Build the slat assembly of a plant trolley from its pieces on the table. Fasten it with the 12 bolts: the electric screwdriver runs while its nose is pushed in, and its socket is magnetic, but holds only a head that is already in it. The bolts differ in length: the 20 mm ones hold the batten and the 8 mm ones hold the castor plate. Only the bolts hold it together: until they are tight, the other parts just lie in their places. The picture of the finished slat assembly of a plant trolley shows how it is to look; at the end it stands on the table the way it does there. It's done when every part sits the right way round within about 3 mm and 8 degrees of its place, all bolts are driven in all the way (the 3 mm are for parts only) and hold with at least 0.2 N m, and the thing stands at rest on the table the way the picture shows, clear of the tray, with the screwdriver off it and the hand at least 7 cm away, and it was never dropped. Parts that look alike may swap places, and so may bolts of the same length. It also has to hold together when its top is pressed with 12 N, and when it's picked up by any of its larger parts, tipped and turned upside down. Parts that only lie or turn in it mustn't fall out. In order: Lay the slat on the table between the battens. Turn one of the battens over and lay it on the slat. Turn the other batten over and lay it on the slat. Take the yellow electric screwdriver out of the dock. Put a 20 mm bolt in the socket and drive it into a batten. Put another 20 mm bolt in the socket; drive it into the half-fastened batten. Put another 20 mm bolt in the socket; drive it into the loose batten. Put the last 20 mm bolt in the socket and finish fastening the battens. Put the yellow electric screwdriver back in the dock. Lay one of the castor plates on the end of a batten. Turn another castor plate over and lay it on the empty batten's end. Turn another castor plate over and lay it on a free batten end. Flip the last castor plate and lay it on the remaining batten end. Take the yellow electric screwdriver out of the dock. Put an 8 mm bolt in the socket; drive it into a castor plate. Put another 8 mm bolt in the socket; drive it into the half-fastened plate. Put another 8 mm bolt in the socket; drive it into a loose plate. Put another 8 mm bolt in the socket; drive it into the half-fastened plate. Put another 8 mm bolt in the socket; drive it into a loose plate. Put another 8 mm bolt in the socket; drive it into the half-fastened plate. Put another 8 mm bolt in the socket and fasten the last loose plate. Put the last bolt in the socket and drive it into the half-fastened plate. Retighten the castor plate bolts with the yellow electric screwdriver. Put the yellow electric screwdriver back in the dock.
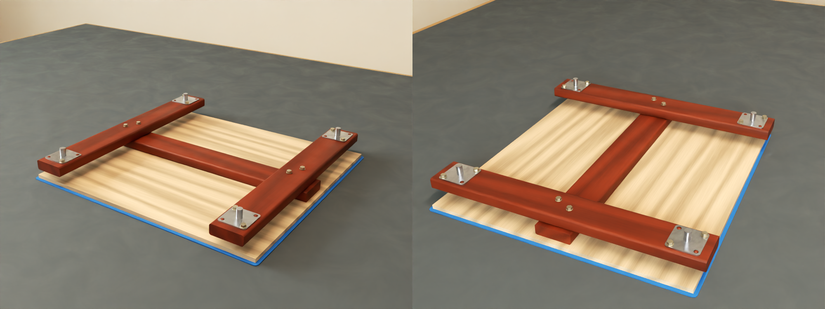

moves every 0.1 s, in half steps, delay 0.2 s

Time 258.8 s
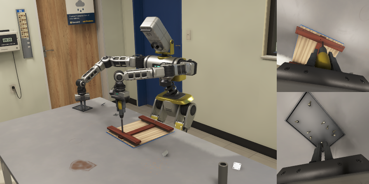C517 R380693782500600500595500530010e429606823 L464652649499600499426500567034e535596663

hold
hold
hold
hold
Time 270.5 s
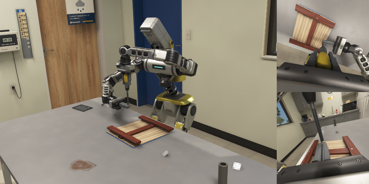C517 R474658686573509433432500426002e433643795 L473620686499600500426499568034e542576665

hold
hold
hold
L499508498
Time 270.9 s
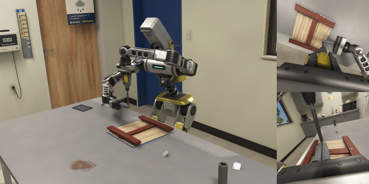C517 R474658686573509432432500427001e433643795 L473621687499600500426499568034e542576665

hold
hold
hold
hold
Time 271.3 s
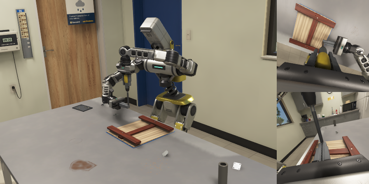C517 R474658686573509432432500427002e433643795 L473621686500600500426500568034e542577665

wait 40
L500502500
R500498500499500498515 L500500500
R500498500499500498509 L500498500
hold
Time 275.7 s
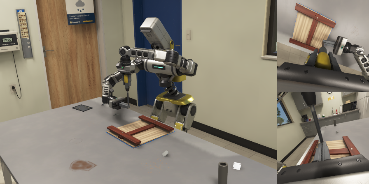C517 R474658686573509432432500427002e433643795 L473621686500600500426500568034e542577665

hold
R496502505
R489500513 L500496500
R479496525502498503503
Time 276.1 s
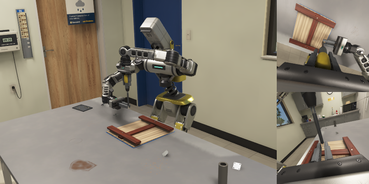C517 R474657686573508432432500426011e433643795 L473621686499600500426500568034e542576665

R468492541510500510500
R460488557517500520506 L500498500
R454484573526500528500
R451480582532500534506 L499500496500498500500
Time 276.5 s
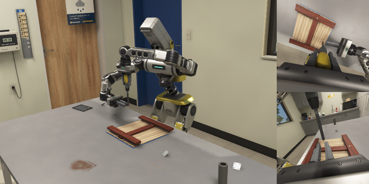C517 R469656693573515433432500427020e431639800 L473621686499600499426500568034e542576665

R449478586534500537500 L497506485500494500500
R449478586534498537507 L493514466500486500500
R449478586535498539500 L489526441500474500500
R452476587534500537505 L486536423500466500500
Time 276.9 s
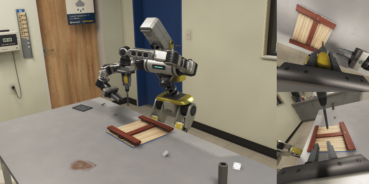C517 R458652710565547440432500427033e427622814 L473622684499600499424500565034e542577665

R452476584533500535500 L483540411500462500500
R457480573530498530500 L480540411498462501500
R468486551521498522500 L480540411498460501500
R481492529514498512500 L481538413498462501500
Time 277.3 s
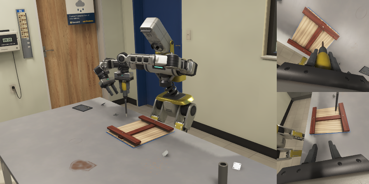C517 R449647727551572452432500427038e429611824 L470629670500600500412500548034e542581663

R492498513 L483538416498464501500
R498500504501500502505 L487538431498470501500
L492534459500482500500
R502500499500500500497 L497526485
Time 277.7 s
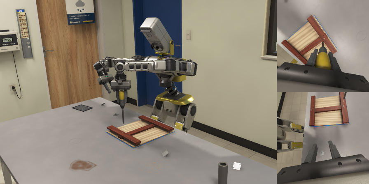C517 R444645734543582461432500426038e430609826 L466639649499600499402500518034e537588664

L498512497
R500500500
hold
hold
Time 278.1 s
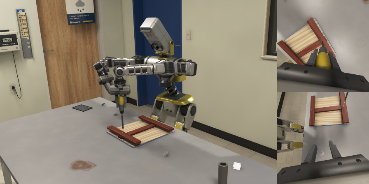C517 R444645734543582461432500426040e430609826 L465643645500600499401500513034e535592664

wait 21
L500500497
L500506490
L499512488
L499512491
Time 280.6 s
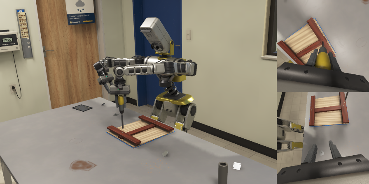C517 R444645734543582461432500426040e430609827 L465643645500600499401500514034e535592664

L499510498
L500510500
L500508500
L500506500
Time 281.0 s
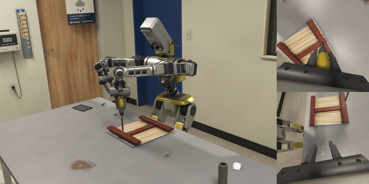C517 R444645734543582461432500426040e430609827 L465646644500600499401500514034e534593664

L501504502
hold
hold
hold
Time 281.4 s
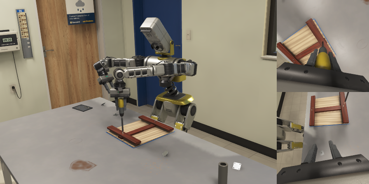C517 R444645734543582461432500426040e430609827 L465647644499600499401500514034e534594664

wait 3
L500498500
L498492501
L501484504
L500480507
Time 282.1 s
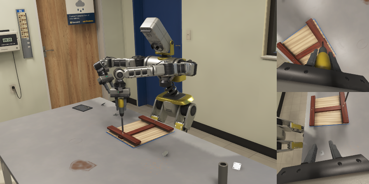C517 R444646734543582461432500426040e430609827 L465647644500600499401500514034e534594664

L501480509
L501486509
hold
L501496502
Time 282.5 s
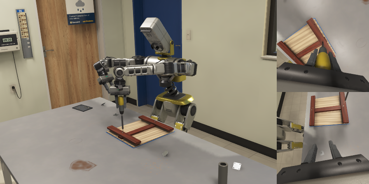C517 R444645734543582461432500426040e430609827 L465644645500600499401500514034e535592664

hold
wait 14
L499502496
L500506490
L501510487
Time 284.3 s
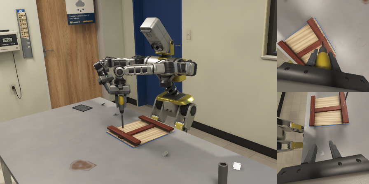C517 R444645734543582461432500426040e430609827 L465643645500600499401500514034e535592664

L500512493
L499512498
L500510500
L500508500
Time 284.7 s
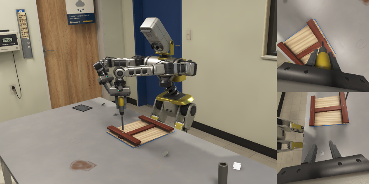C517 R444645734543582461432500426040e430609827 L465645643500600499401500514034e535593664

L500506500
L501504502
hold
L500504500
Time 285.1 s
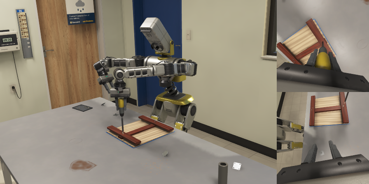C517 R444645734543582461432500426040e430609827 L465647643499600499401500514034e535594664

hold
hold
hold
L500502500
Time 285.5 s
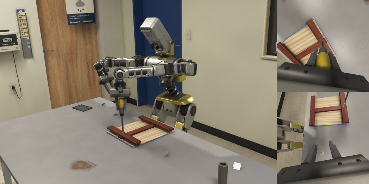C517 R444645734543582461432500426040e430609827 L465647643499600499401500514034e535594664

L500496500
L501490502
L501484504
L500480507
L500482510
L501488509
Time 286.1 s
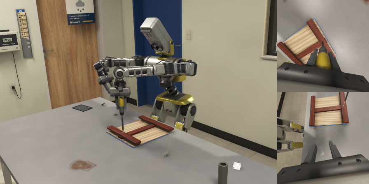C517 R444645734543582461432500426040e430609827 L465645644500600499401500514034e535593664

L501494504
L500496500499498498500
L500498500
hold
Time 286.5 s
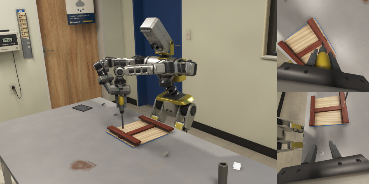C517 R444645734543582461432500426040e430609827 L465643645500600499401500514034e535592664

hold
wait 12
L499502496
L497508490
L499512491
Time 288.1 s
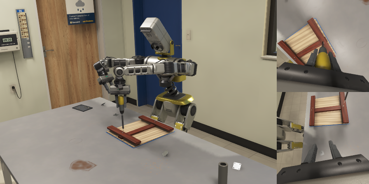C517 R444645734543582461432500426040e430609827 L465643645500600498401501513034e535592664

L499512496
L500510500
L500508500
L500506500
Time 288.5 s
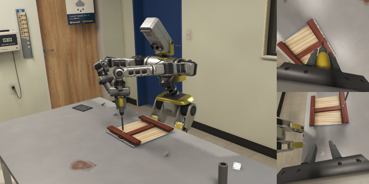C517 R444645734543582461432500426040e430609827 L465646644500600498401501513034e534593665

L500504500
L500504500
hold
hold
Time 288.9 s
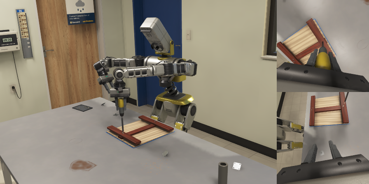C517 R444645734543582461432500426040e430609827 L465647644500600498401500513034e534594664

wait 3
L500502500
L499496498
L500490500
L500482503
L500478507
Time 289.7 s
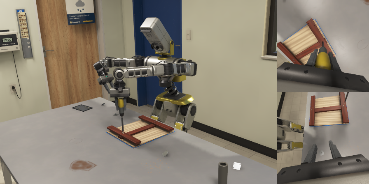C517 R444646734543582461432500426040e430609827 L465647644500600498401501513034e534594665

L501482509
L503488508
hold
hold
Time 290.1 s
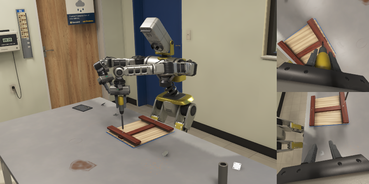C517 R444645734543582461432500426040e430609827 L465644645500600498401501513034e534592665

hold
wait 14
L499500498
L496506495
L496512495
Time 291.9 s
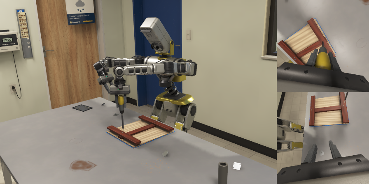C517 R444645734543582461432500426040e430609827 L465643645500600498401501513034e535592664

L499514496
L500512497
L500510500
L500506500
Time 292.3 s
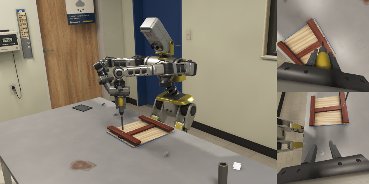C517 R444645734543582461432500426040e430609827 L464645644500600498401501513034e534593665

L500504500
L500502500
hold
hold
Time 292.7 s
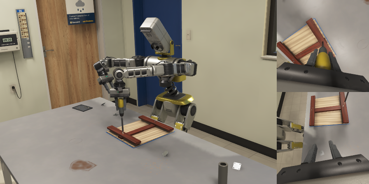C517 R444645734543582461432500426040e430609827 L464647644500600498401501513034e534594665

L500498500
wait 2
L500500500
L500506500
L501510502
L501510502
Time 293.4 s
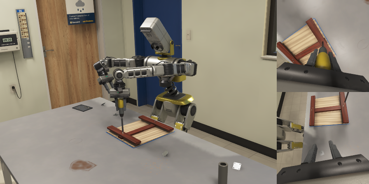C517 R444645734543582461432500426040e430609827 L464648644500600498401500513034e534594665

L501508502
L500508500
L500508500
L500508500
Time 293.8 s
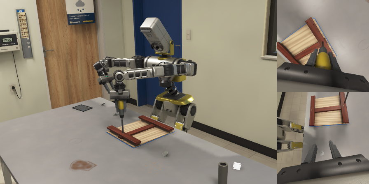C517 R444645734543582461432500426040e430609827 L464650644500600498401500513034e534595664

L500510500
L499510498
L499508498
hold
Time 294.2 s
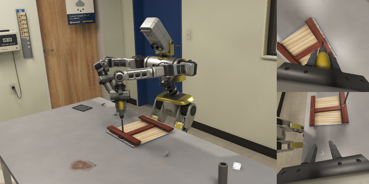C517 R444645734543582461432500426040e430609827 L464651644500600498401500513034e534596664

L502508499
L503508500
L501508502
L498508501500500500500
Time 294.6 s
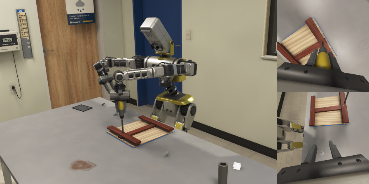C517 R444645734543582461432500426040e430609827 L464651644500600498401500513034e534596664

hold
L499508498
hold
hold
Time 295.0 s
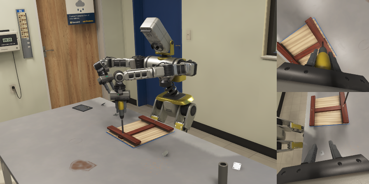C517 R444645734543582461432500426040e430609827 L464651644500600498401500513034e534596664

hold
hold
hold
hold
